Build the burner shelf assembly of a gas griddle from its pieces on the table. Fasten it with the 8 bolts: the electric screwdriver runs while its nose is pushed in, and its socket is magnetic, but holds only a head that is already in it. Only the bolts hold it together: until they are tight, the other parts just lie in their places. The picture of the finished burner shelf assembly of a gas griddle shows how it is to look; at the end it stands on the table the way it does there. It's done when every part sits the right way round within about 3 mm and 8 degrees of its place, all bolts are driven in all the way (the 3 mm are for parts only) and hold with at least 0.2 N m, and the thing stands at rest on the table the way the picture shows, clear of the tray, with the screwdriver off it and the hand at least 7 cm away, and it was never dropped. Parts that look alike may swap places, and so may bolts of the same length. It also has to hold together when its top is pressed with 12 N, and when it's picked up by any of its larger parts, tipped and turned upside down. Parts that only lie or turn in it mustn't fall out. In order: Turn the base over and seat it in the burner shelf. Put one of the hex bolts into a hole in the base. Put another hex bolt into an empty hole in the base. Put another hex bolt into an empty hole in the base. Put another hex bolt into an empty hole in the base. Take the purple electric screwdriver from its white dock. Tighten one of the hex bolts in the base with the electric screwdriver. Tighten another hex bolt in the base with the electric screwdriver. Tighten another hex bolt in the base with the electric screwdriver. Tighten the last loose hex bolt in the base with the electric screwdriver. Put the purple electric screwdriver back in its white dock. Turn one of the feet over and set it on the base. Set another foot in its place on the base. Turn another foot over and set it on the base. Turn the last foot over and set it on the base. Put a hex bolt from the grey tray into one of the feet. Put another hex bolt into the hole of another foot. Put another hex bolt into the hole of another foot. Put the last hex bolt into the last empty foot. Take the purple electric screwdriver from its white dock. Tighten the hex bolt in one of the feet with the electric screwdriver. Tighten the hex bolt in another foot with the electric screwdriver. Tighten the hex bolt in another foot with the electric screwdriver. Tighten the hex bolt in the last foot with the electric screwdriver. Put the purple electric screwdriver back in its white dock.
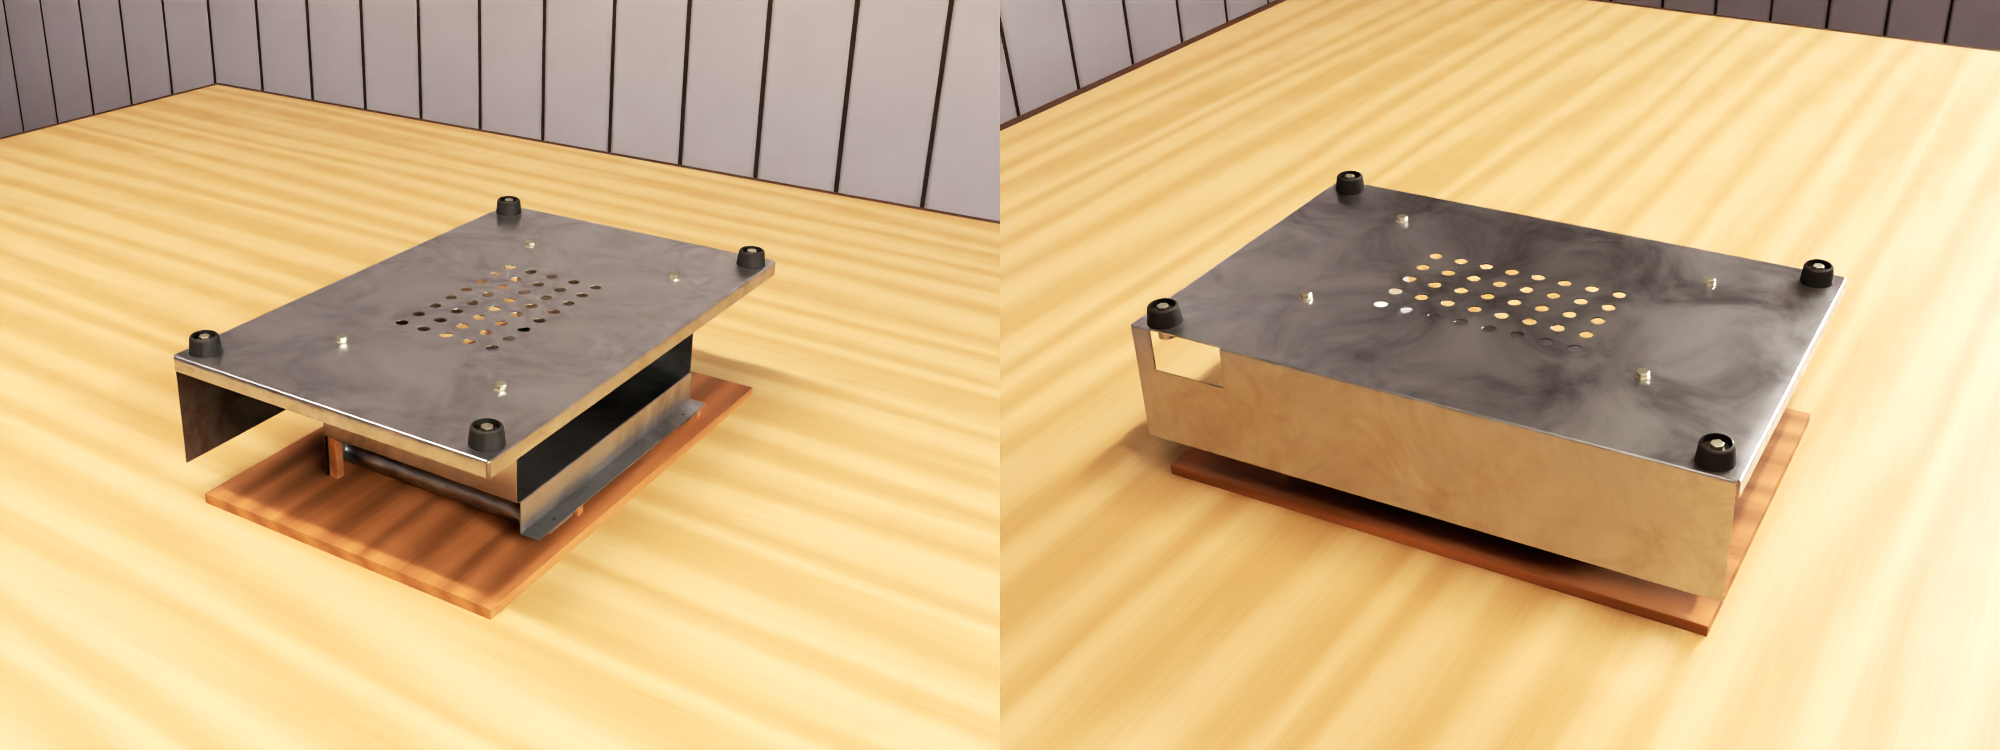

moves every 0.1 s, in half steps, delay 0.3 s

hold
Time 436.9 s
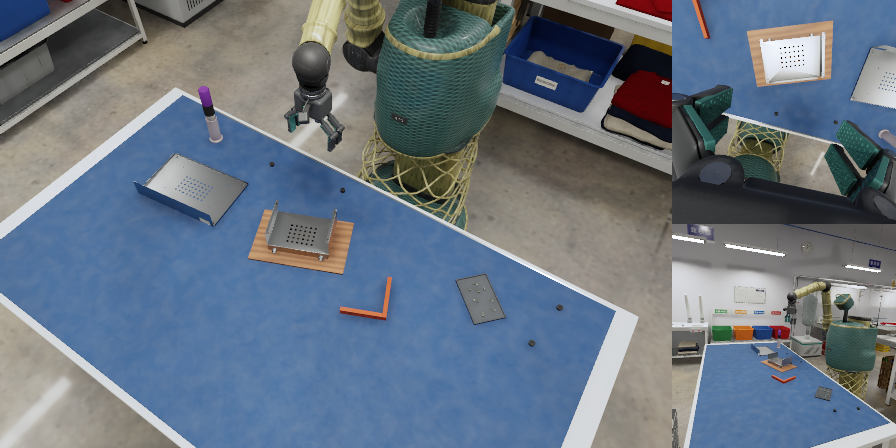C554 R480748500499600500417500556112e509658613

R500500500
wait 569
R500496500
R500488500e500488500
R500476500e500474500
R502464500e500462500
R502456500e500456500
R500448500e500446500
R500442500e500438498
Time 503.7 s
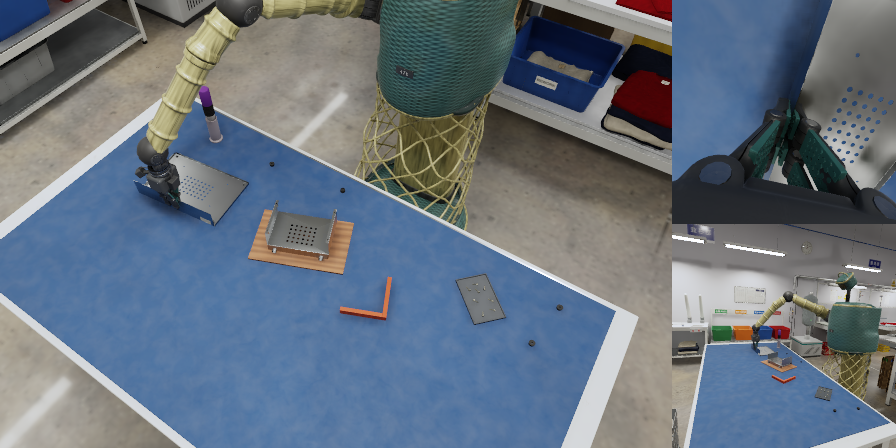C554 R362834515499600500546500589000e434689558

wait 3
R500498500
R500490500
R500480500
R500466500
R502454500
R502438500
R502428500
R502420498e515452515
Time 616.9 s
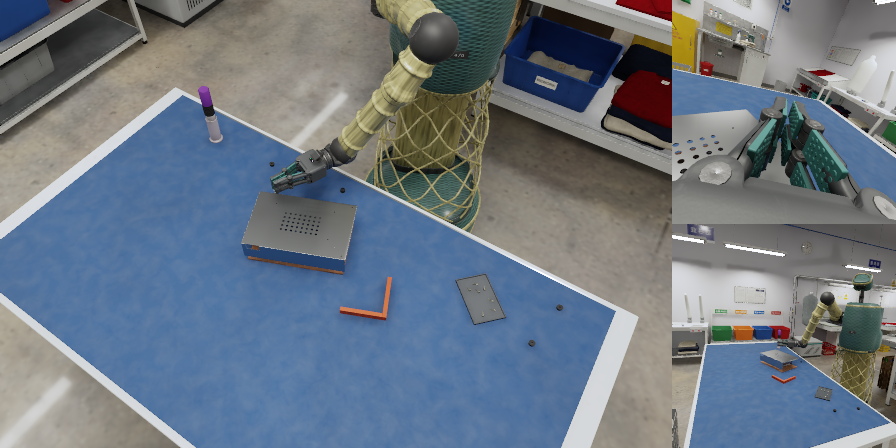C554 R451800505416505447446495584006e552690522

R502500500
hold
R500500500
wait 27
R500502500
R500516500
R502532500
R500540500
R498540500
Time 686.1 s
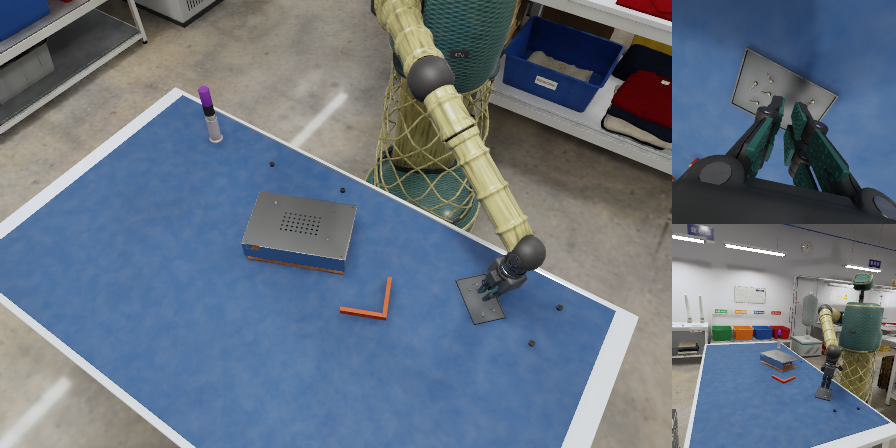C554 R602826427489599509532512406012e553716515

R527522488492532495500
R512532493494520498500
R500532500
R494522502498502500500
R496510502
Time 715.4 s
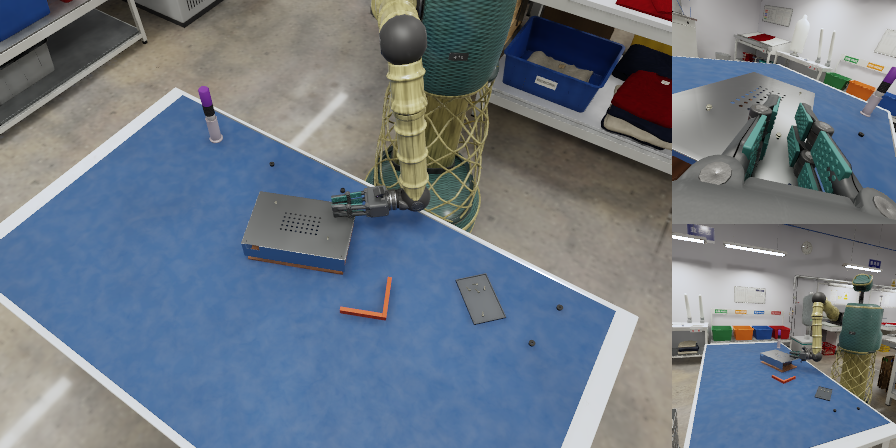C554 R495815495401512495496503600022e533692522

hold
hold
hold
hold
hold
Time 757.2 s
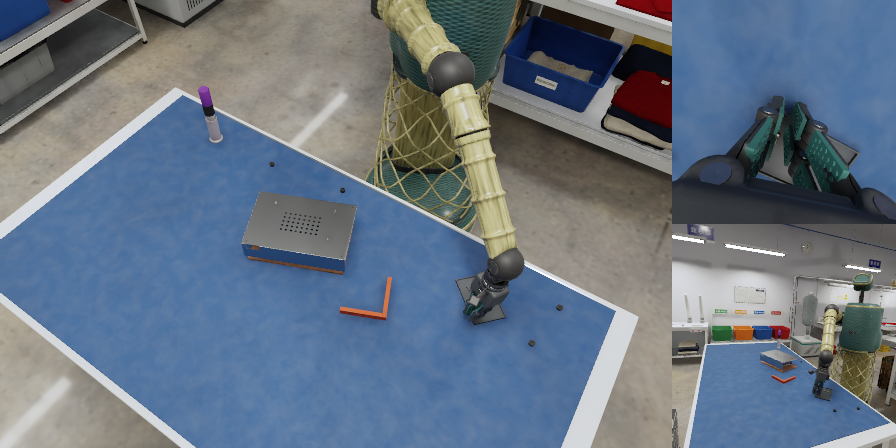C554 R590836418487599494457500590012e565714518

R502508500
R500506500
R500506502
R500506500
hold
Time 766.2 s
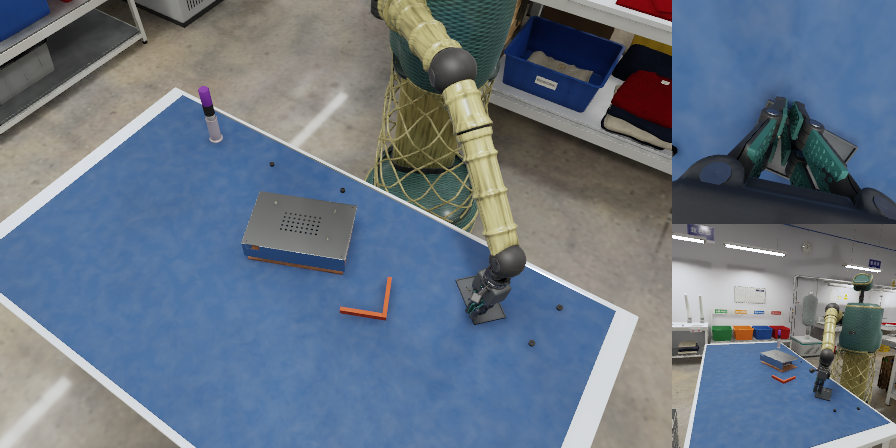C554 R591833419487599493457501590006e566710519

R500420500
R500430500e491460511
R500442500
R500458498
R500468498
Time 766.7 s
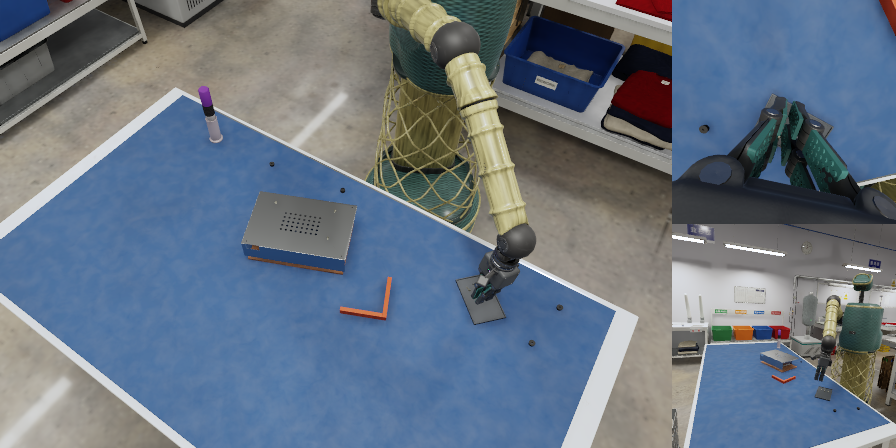C554 R591811419487599493457501590006e565695523

R500484500
hold
hold
hold
hold
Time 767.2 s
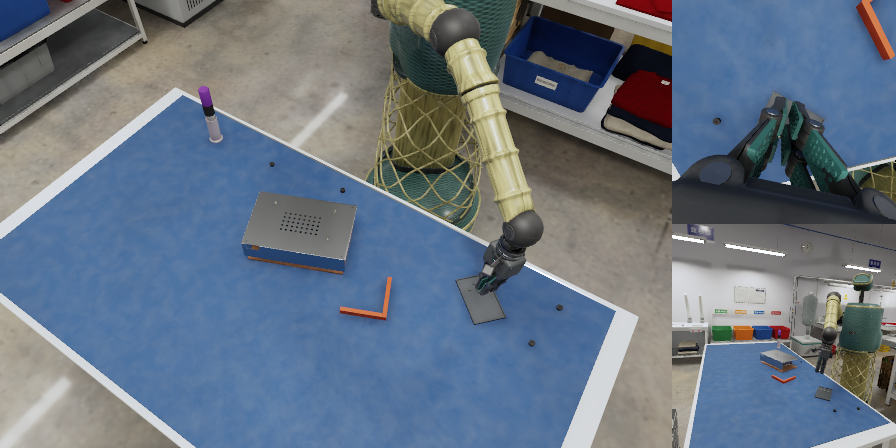C554 R591801419487599493457501590006e564689525

R498498500 B500500497
R482500501500502500500 B500500487
R452500503500506500500 B500500472
R420498505500510498500 B500500459
R405496510500512498500 B500500447
R411498516500510500500e445478507 B500500438
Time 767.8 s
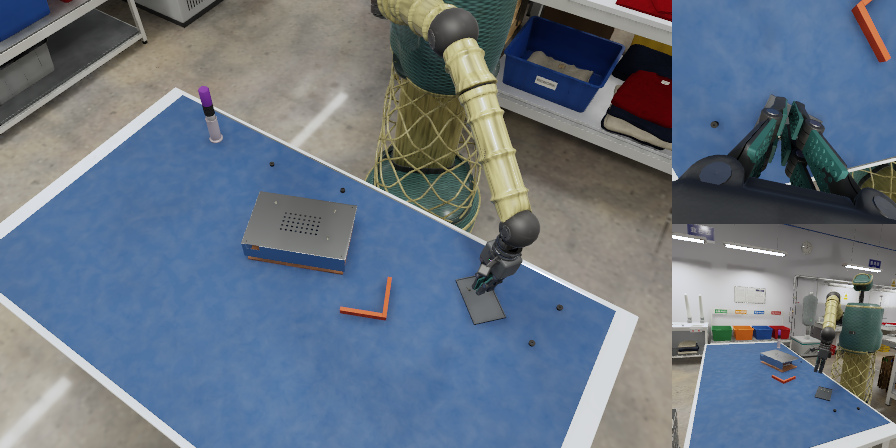C554 R589801419487599494458500591006e561689525

R424500521500508500500 B500500432
R441498520500508500500 B500500428
R461498516 B500500427
R483498509500502502500 B500500430
R506500498500500502500 B500500436
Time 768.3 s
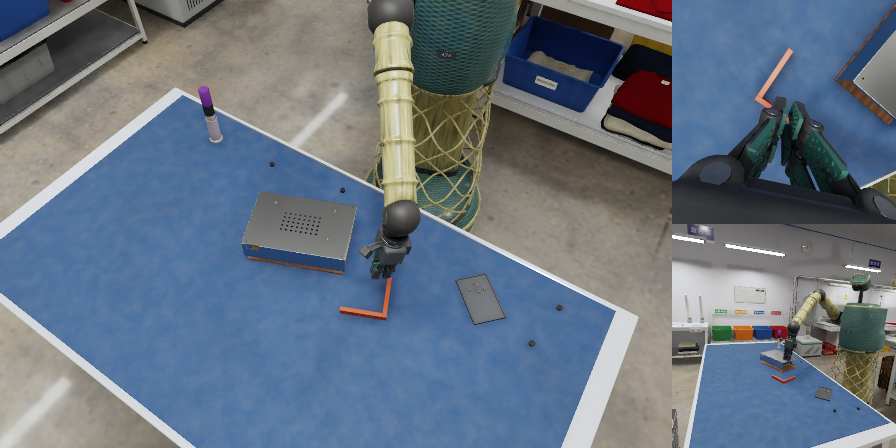C554 R515801432486599498488500599006e522684538

R527500486500498500500 B500500445
R544500473500494500500 B500500457
R561500460500490502500 B500500470
R575498449502490502500 B500500484
R582498443502490502500
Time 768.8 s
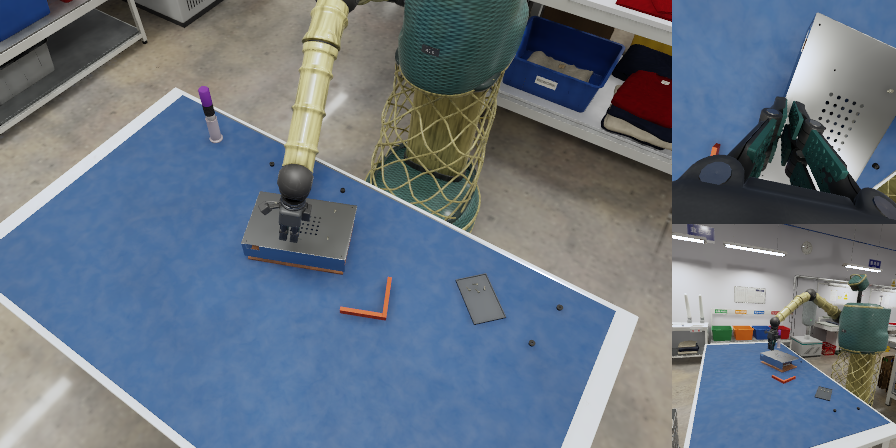C554 R459801461486599501515501599006e494683560

R573500449500490500500e534524476
R550502465498492500500
R527500484
R512498495500498500500
hold
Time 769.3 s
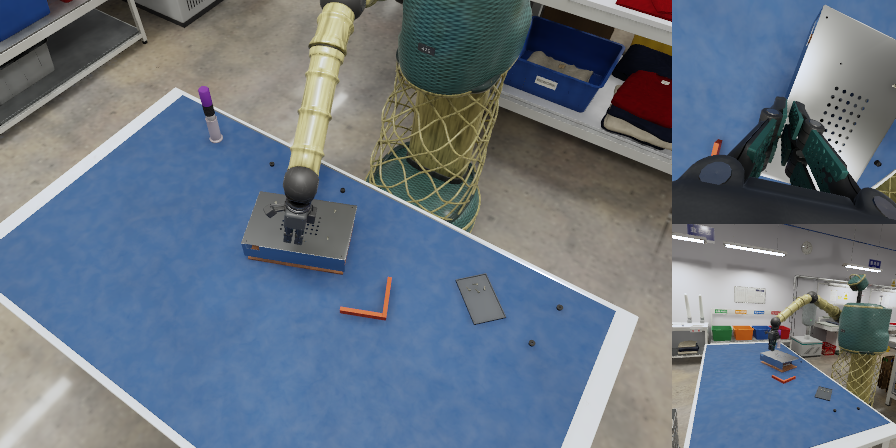C554 R466801456485599502511500599006e499689560

R500500498
hold
R500500502
R500500502
R500498500
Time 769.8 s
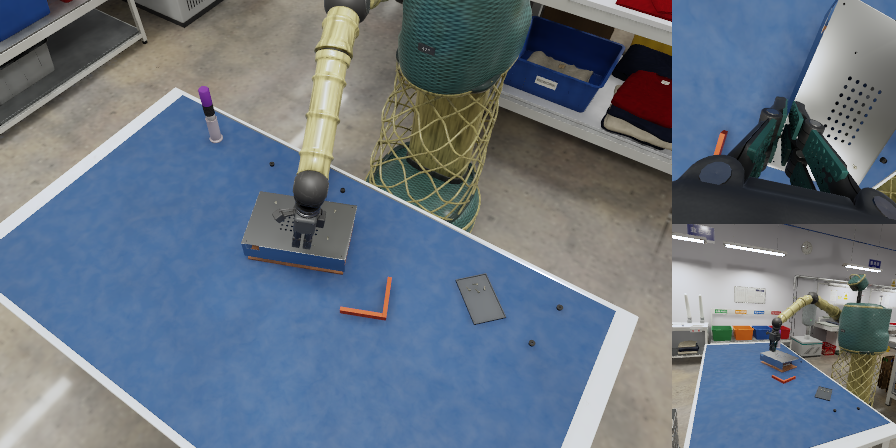C554 R470800453485599501509500600006e501690558

hold
hold
R502500500
hold
hold
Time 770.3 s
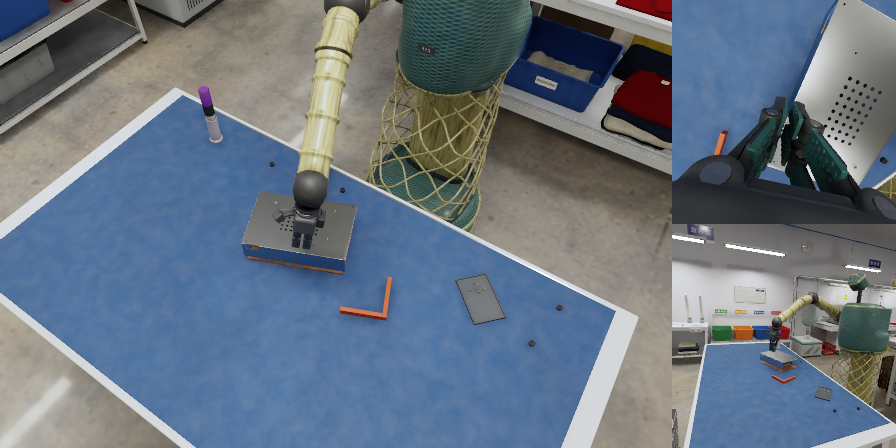C554 R470800453485599501509500600006e501690558

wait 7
R498500500498492504500
R496500502498484506500
R496498504495474510500
R494496506495464516500
R492496507493456520500
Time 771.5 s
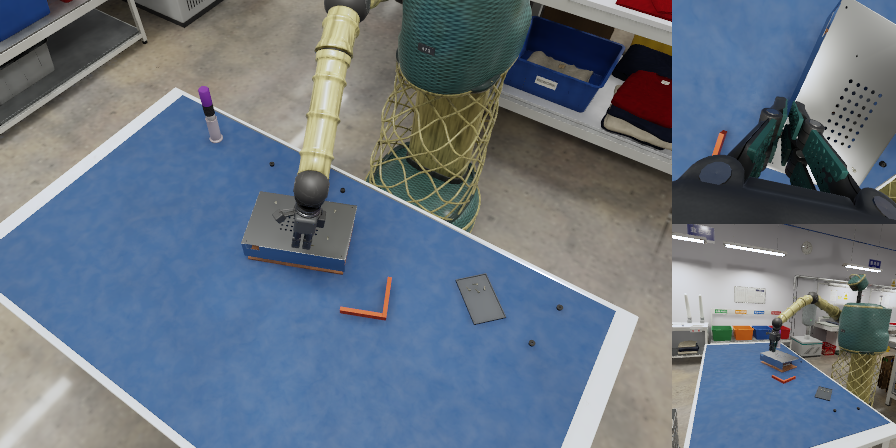C554 R470801453484599500505501600006e501689558

R489498509493448522500
R485498515491442521500
R481496519487440521500e492448532
R470496526475446514500
R462496534462452504500
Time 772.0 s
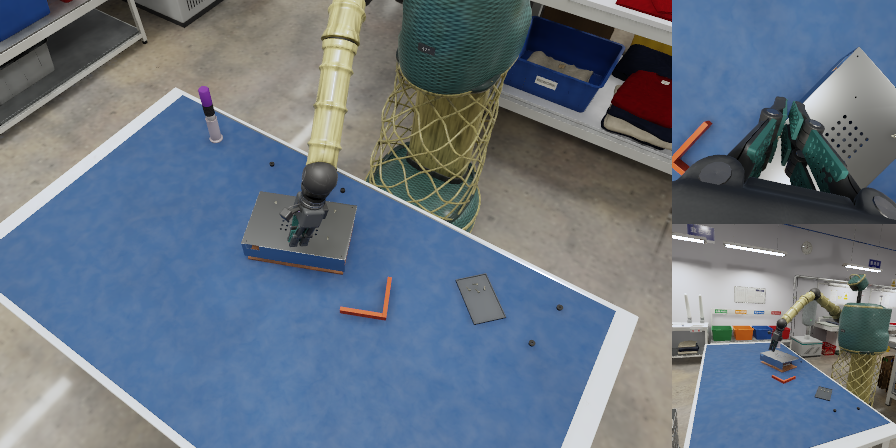C554 R468800455471594485465504593006e504680561

R457496539452464491500
R457496545447478483500
R455496545443482480500e410488552
R451494545441478488500e384512559
R449494543444468500500
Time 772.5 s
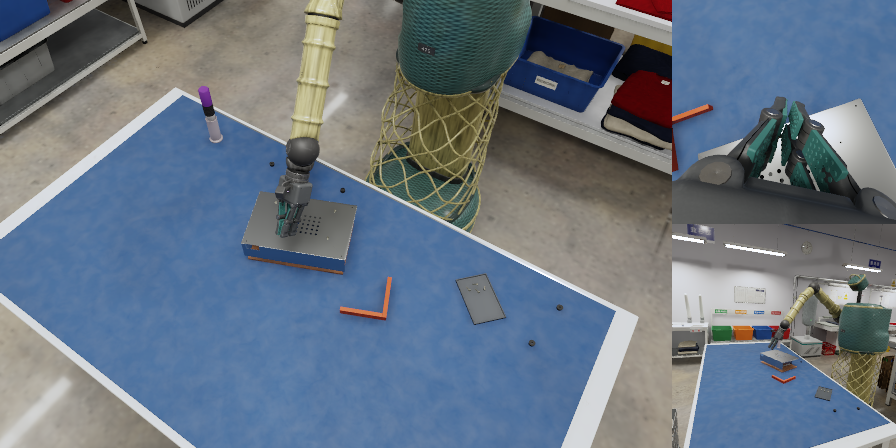C554 R459800462478583449430523568006e496666573

R456496537449460513500e389546547
R468498530454456523500
R479498523460456530500
R481498519462458534500
R481498517462458536500
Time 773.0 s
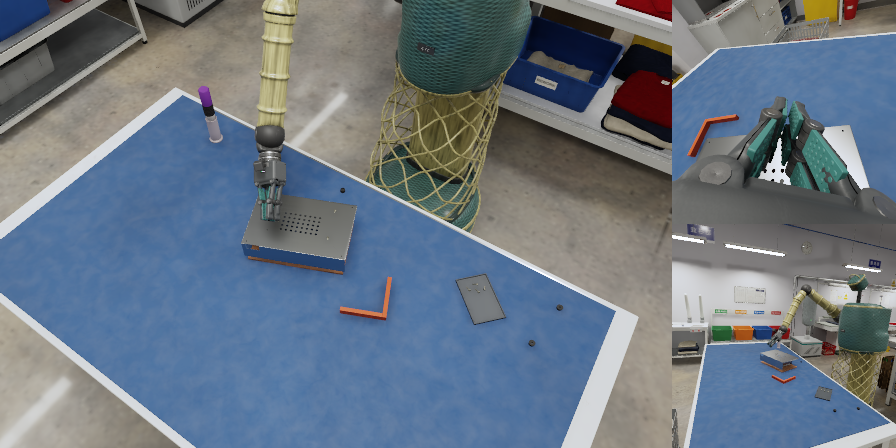C554 R447798475505544410416550521006e469670587

R483500515464460534500
R487500513464466532500
R491502509466472526500
R492508505473476520500
R492518501481484513500
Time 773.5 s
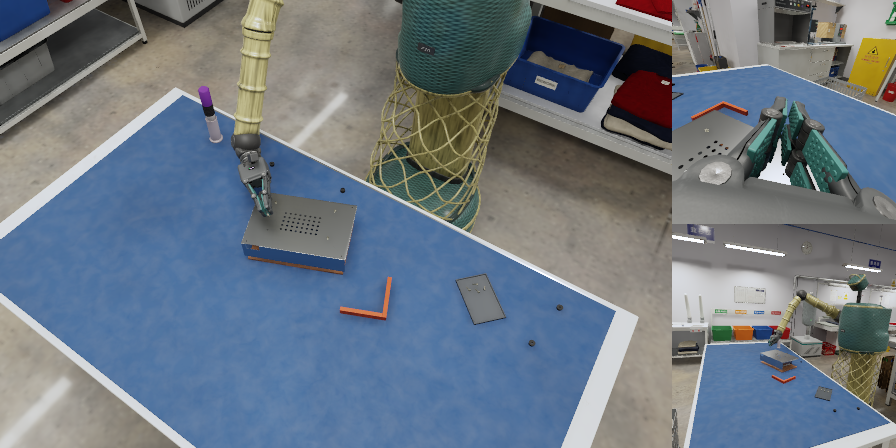C554 R443797480532517407406520472006e455683589

R494526500
R498520500
hold
hold
R500500500
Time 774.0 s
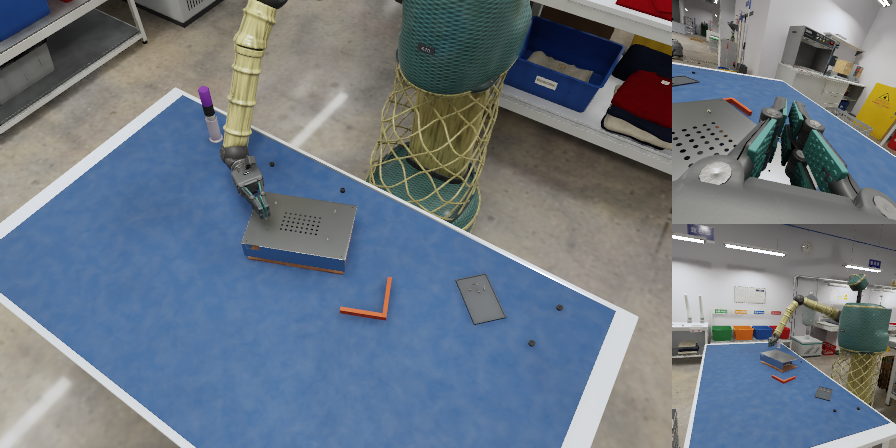C554 R441801481545505411411502455006e450696588

hold
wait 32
R502502500
R500514498
R500528498
R500536498
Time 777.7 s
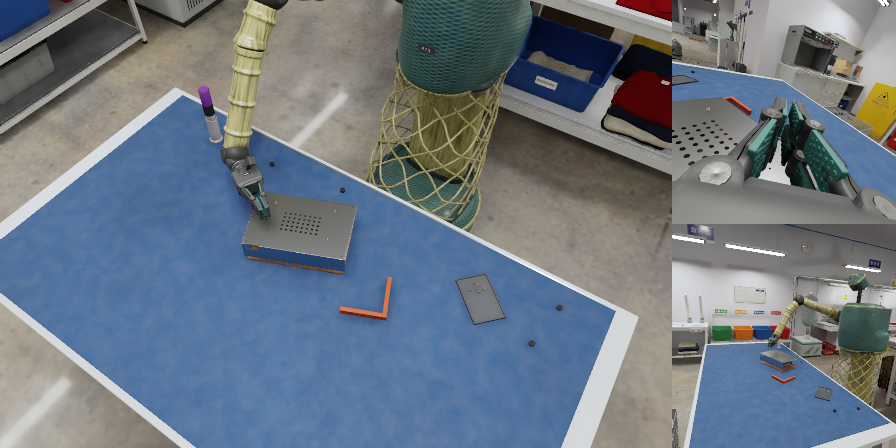C554 R441801481544505410410502456006e449697588

R498536498
R498532498
R500526500
hold
R502504500
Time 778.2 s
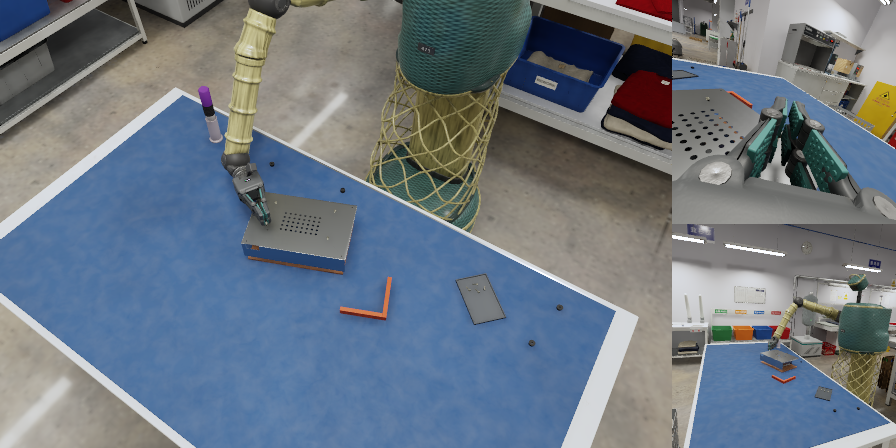C554 R441809481544505411410502456006e449703586

hold
hold
hold
hold
hold
hold
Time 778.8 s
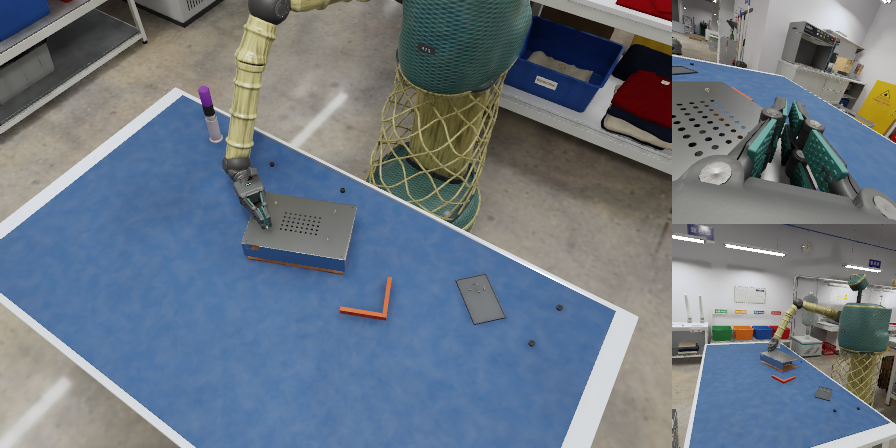C554 R441812481544505410410502456006e448706585

hold
R500500500
R500504500
R500506500
R500506500
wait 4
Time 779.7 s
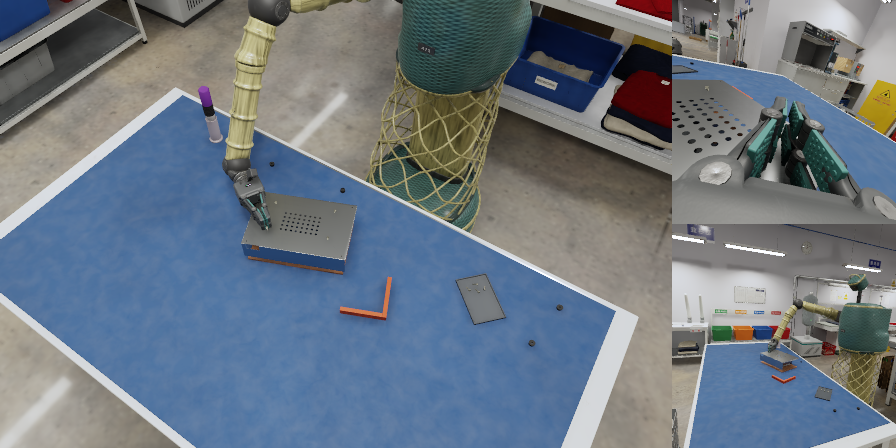C554 R441813481544505411410502456006e448707585

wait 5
R502502500
R502504500
R502506500
R500508500
R500506500
hold
hold
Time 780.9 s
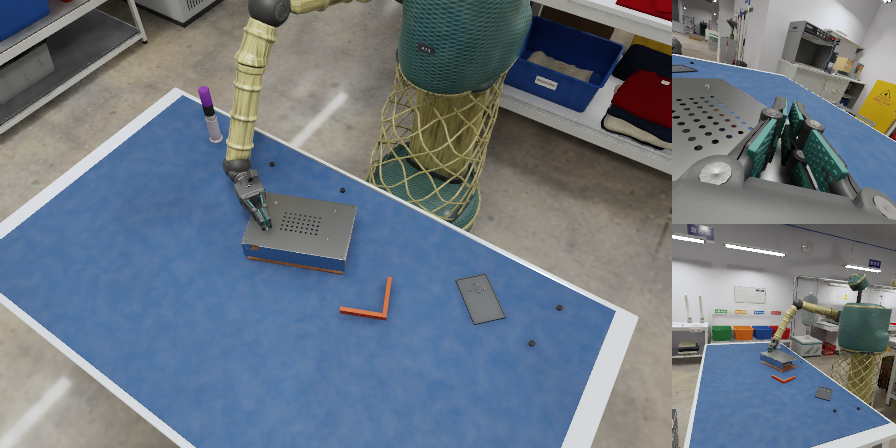C554 R441814481544505411410502456006e448708585

hold
hold
hold
hold
hold
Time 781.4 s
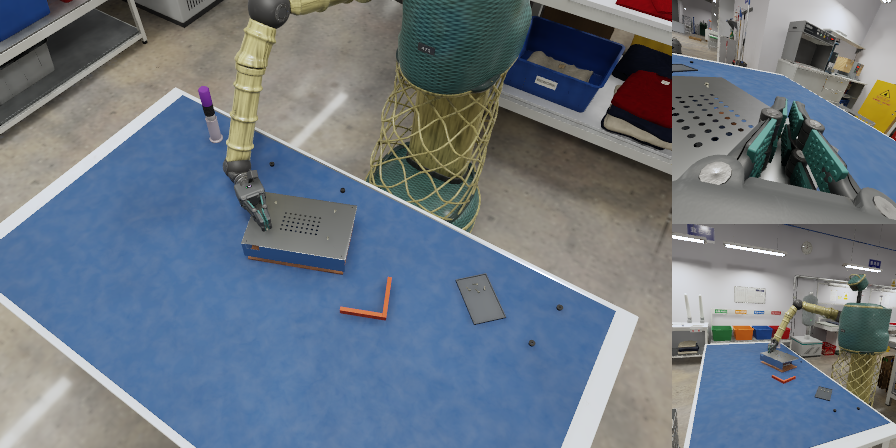C554 R441815481544505410410502456006e448709585

hold
hold
R500502500
R500504500
R502504500
hold
R504504500
hold
R502504502500498500500
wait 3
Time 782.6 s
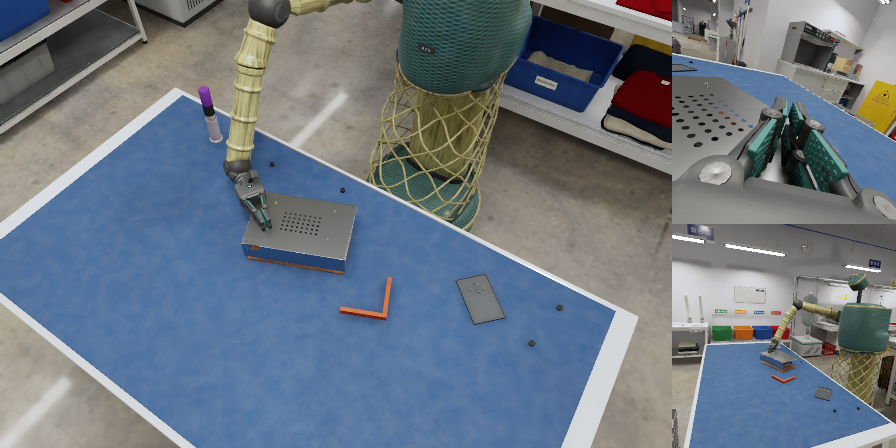C554 R441815481544505410410502456006e448709585

R502504500
hold
R502504500502500500500
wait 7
R502504500502500500514
R502504500502500500509
hold
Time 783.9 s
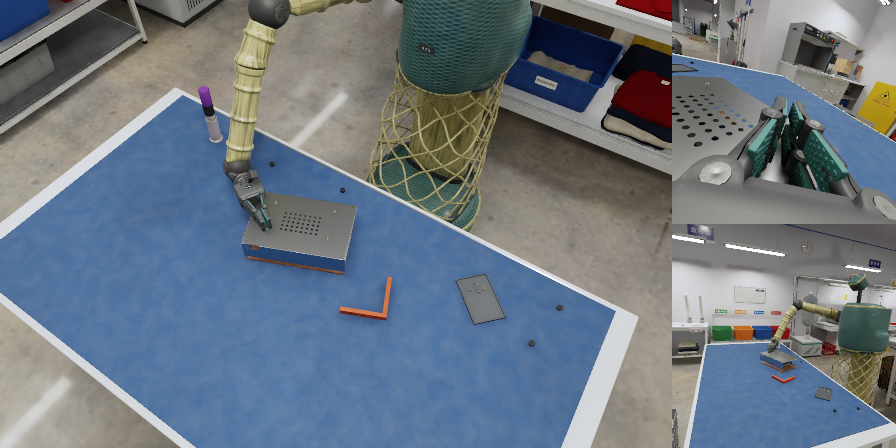C554 R441815481544505411410502456006e448709585

hold
hold
hold
hold
hold
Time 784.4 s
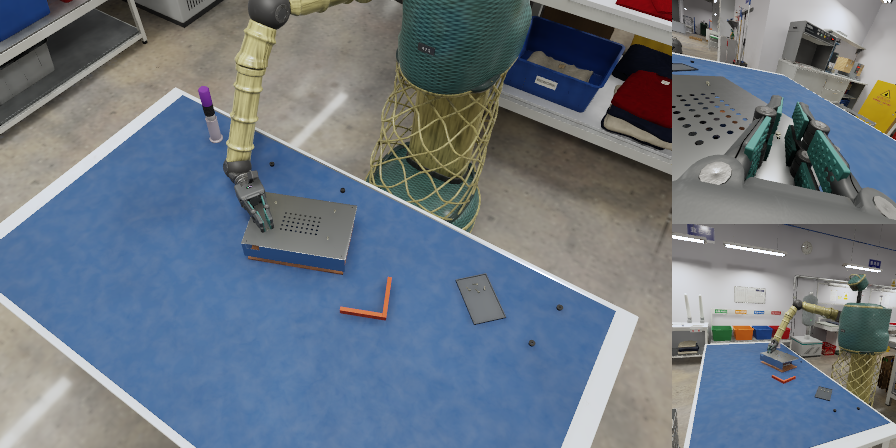C554 R441815481544505411410502456015e448709584

hold
hold
hold
hold
hold
